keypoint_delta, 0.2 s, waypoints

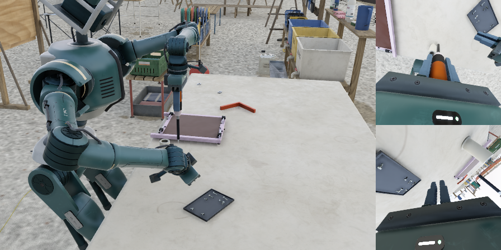R 8 641 1062, 22 63 74, -63 -49 60, 9. L -32 477 1233, 0 100 -1, -16 0 -99, 30. Base. Camera 738, 0 41 91, 100 -1 0

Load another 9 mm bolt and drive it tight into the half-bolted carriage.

R516489513487534461498527477 L499504552504500530494500471 B500500500
